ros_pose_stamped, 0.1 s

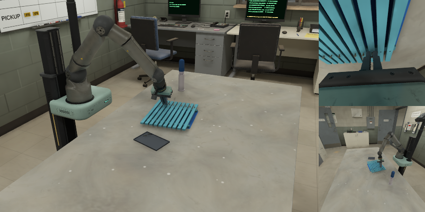R 499 199 42, -2 46 -89, -99 -11 -4, 6. Base. Camera 1154 -1168 725, -41 81 -42, 90 44 -2
pose: {position: {x: 0.4994, y: 0.1994, z: 0.0417}, orientation: {x: -0.726, y: 0.646, z: 0.165, w: 0.171}}
gripper: {position: 0.0058}
base: {forward: 0.0000, left: 0.0000, turn_left: 0.000}

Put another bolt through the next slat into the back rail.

pose: {position: {x: 0.4994, y: 0.1994, z: 0.0397}, orientation: {x: -0.726, y: 0.645, z: 0.165, w: 0.171}}
gripper: {position: 0.0000}
base: {forward: 0.0000, left: -0.0001, turn_left: 0.000}
